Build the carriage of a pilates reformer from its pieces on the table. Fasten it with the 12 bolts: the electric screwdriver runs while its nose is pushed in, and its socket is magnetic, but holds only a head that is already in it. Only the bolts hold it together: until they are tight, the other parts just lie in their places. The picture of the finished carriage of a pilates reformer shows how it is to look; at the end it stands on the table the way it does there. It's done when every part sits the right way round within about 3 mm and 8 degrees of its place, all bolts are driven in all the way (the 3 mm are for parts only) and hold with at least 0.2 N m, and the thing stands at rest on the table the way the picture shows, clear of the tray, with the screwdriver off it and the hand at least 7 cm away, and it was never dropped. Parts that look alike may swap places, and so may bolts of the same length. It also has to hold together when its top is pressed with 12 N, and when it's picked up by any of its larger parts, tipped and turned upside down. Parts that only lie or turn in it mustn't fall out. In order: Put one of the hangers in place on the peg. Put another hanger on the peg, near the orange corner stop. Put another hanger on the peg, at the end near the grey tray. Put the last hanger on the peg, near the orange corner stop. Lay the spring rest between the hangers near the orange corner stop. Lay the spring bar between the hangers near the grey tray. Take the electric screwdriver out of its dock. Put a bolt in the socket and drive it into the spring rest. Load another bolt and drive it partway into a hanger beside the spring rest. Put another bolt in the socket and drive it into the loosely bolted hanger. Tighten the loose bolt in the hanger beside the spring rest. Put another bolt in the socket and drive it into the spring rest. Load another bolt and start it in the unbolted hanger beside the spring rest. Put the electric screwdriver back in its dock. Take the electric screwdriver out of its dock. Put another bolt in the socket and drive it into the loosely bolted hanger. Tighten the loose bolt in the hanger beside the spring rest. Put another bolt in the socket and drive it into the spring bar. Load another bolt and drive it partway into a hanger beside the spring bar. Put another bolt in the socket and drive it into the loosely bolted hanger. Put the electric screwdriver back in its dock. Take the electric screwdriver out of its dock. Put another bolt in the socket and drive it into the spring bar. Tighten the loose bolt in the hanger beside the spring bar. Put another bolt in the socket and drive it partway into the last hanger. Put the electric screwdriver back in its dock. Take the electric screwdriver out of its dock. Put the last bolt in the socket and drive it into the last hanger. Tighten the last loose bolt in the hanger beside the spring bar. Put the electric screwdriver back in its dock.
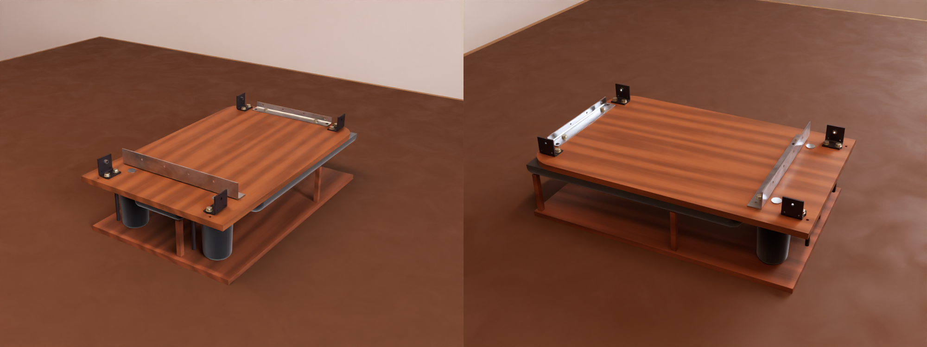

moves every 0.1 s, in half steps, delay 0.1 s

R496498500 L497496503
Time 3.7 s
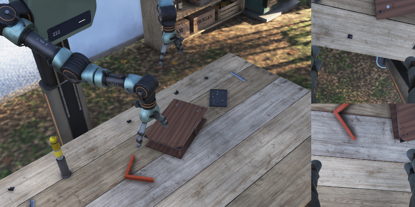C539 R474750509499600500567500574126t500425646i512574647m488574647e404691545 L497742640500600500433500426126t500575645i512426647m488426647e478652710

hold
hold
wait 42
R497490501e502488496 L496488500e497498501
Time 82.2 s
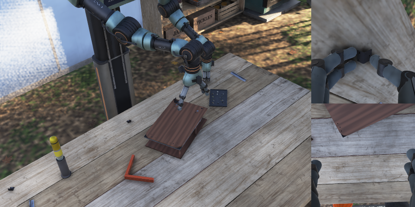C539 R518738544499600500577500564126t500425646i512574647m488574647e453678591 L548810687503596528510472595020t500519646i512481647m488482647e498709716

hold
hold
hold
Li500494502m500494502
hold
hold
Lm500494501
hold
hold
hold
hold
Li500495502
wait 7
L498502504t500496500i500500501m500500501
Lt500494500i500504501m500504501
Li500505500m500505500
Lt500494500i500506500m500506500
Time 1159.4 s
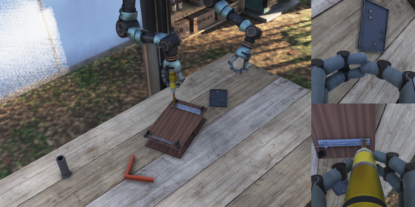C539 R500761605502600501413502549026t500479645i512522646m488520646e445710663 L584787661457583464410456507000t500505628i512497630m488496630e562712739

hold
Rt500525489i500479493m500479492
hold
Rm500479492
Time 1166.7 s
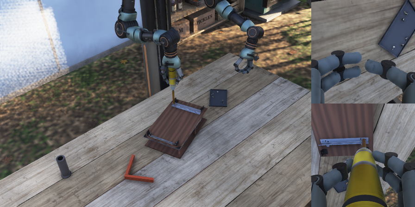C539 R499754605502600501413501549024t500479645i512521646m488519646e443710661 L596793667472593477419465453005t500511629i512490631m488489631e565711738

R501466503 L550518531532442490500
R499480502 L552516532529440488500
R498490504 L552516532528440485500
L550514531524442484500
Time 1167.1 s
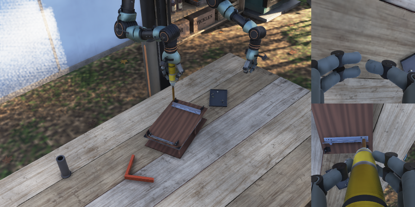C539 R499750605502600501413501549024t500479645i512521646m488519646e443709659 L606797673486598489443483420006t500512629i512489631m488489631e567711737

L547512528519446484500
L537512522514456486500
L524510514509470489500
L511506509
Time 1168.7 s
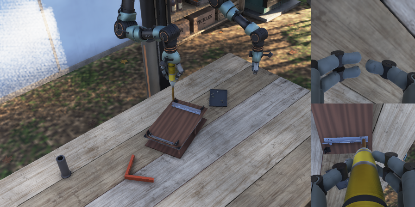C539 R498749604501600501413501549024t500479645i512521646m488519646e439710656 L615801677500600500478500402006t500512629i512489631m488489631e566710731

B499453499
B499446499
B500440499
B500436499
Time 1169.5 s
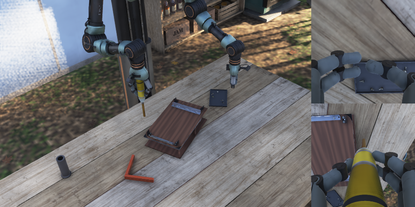C539 R457750572502600501413501550024t500479645i512521646m488519646e399709625 L575801645501600500477500403006t500512629i512489631m488489631e526710699

B500456499
B500464499
B500476499
B500487500
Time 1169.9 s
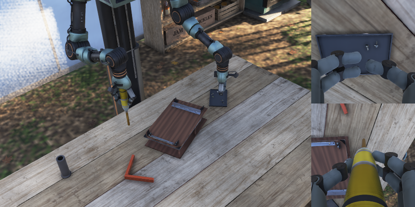C539 R442750560502600501413501550024t500479645i512521646m488519646e387710615 L561801633501600500477501403006t500512629i512489631m488489631e514710688

hold
hold
hold
hold
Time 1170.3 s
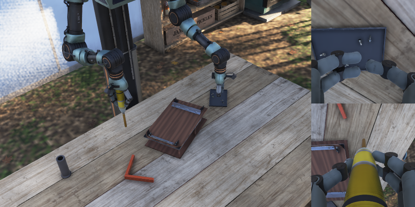C539 R442749560502600501413501550024t500479645i512521646m488519646e386710615 L560801633501600500477500403006t500512629i512489631m488489631e513710688

hold
hold
hold
hold
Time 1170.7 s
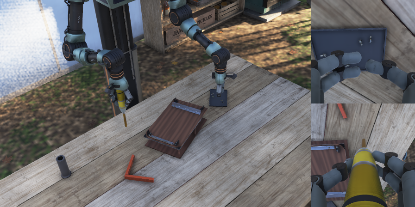C539 R441750559502600501413501550024t500479645i512521646m488519646e386709614 L560801632501600500477500403006t500512629i512489631m488489631e513710688

hold
hold
hold
hold
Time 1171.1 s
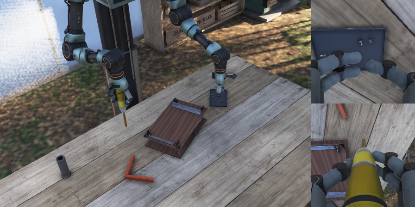C539 R441749560502600501413501550024t500479645i512521646m488519646e386709614 L560801632501600500477500403006t500512629i512489631m488489631e513710688

hold
hold
hold
hold
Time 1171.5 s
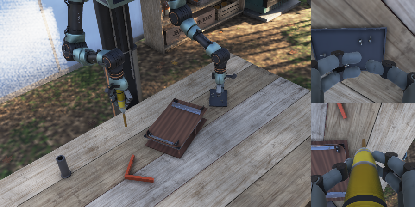C539 R441750560502600501413501550024t500479645i512521646m488519646e386709614 L560801632501600500477500403006t500512629i512489631m488489631e513710688

hold
hold
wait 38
L501508503500502500500
L505524504500504500500
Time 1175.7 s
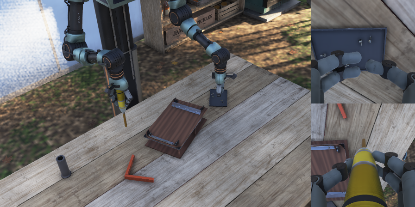C539 R441749560502600501413501550024t500479645i512521646m488519646e386709614 L560802632501600500477500403006t500512629i512489631m488489631e514709687

L507536505498506499500
L508542506498506499500
L506540507500504500500
L504530506500504500500
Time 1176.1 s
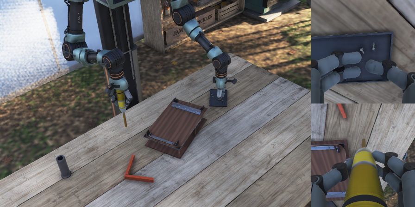C539 R441749560502600501413501550024t500479645i512521646m488519646e386709614 L561811633501600500473500404006t500512629i512489631m488489631e519707682

L500520504
L501514503
L499508502t500495500i500505500m500505500
hold
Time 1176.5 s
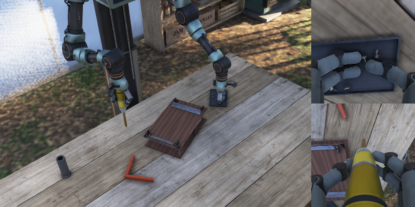C539 R441749560502600501413501550024t500479645i512521646m488519646e386709614 L562814633501600500472500404005t500512629i512490630m488490630e521705679

L497502503i500505500m500505500
Lt500501500i500501500m500500501
Lt500499499i500501499m500501499
Lt500497498i500502499m500502499
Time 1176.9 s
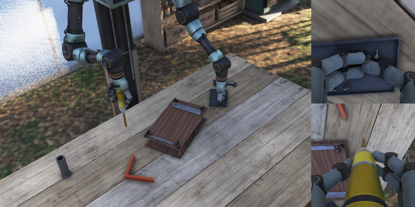C539 R441750560502600501413501550024t500479645i512521646m488519646e386709614 L562814633501600500472500404000t500508628i512495630m488494630e522704678

Lt500496498i500503499m500503499
hold
Lt500499500i500501500m500501500
hold
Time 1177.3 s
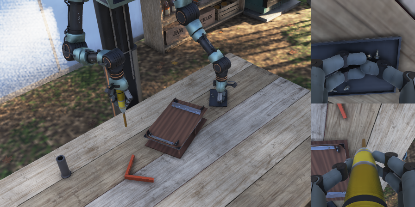C539 R441749560502600501413501550024t500479645i512521646m488519646e386709614 L562815633501600500472500404000t500505627i512496629m488496629e522704678

hold
hold
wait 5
L499496502
L499490502
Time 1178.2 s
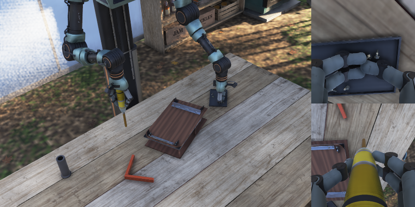C539 R441750560502600501413501550024t500479645i512521646m488519646e386709614 L562815633501600500472500404000t500505628i512496629m488496629e522705679

L497482503
L493476506
L491474505
L491476505
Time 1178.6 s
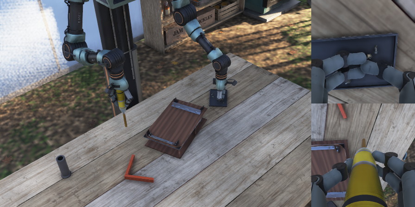C539 R441749560502600501413501550024t500479645i512521646m488519646e386709614 L561810634501600500472500404000t500505628i512496629m488496629e518707684

L494484504
L497492501
hold
Lm500501500
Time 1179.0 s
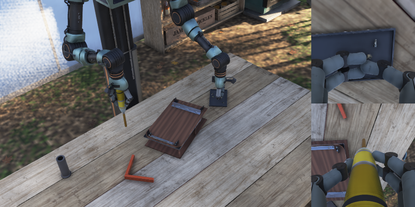C539 R441750560502600501413501550024t500479645i512521646m488519646e386709614 L560808634501600500472500404000t500505628i512496629m488496629e516708685

hold
hold
hold
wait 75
R505494504501498498500 L496496500497504501500
